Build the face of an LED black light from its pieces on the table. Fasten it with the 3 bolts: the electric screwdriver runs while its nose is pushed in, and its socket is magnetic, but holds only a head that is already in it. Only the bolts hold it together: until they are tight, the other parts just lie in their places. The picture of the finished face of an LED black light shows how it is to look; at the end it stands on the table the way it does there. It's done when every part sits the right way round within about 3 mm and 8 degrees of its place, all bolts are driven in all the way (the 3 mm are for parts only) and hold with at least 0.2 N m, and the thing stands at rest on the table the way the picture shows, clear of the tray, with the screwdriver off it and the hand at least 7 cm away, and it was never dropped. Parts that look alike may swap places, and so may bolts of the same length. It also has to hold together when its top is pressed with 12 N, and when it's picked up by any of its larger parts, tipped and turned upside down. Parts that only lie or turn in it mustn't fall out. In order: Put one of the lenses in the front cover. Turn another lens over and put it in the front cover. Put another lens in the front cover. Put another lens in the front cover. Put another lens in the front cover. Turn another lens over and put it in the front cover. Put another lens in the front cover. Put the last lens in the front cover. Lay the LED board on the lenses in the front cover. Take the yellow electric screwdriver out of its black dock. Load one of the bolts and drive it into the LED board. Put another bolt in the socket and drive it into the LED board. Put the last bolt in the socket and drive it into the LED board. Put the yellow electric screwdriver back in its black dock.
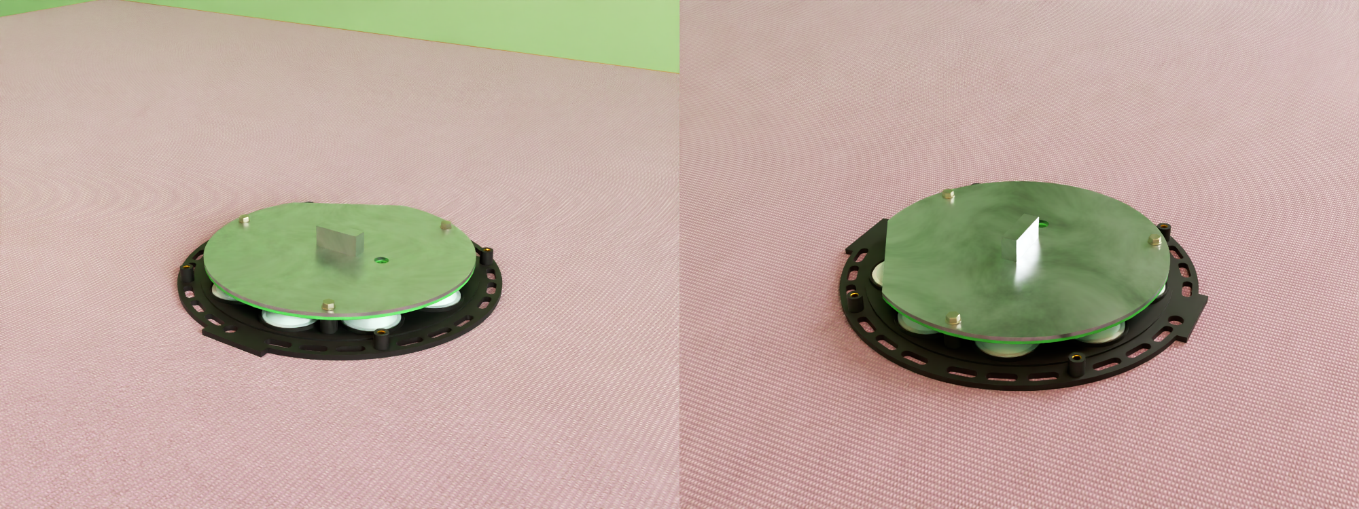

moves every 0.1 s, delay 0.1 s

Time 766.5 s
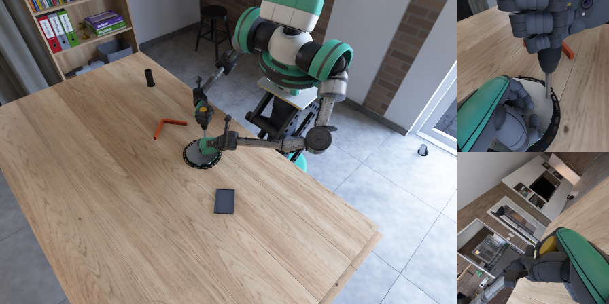C548 R487701482580491440440490421000t535564603i520538568m506536567r491533563l478532559e495715607 L479745482502587550600500497003t517466606i518440608m506457574r490460566l479461560e585693444

hold
hold
Rm499508494
R501504500
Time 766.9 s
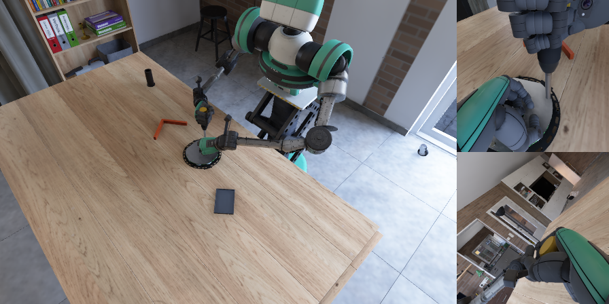C548 R487701482580491440440490421000t535564603i520538568m506536567r491533563l478532559e495715607 L479745482501587550600500497003t517466606i518440608m506457574r490460566l479461560e585693444

hold
hold
hold
hold
